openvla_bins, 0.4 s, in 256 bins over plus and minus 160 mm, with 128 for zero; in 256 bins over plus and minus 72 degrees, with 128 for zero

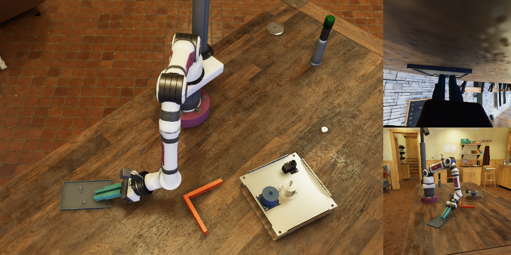R -278 202 1224, -89 26 37, -2 80 -60, 6. Camera 1880, 2 -61 -79

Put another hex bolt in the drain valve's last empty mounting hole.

158 121 114 108 139 136 12
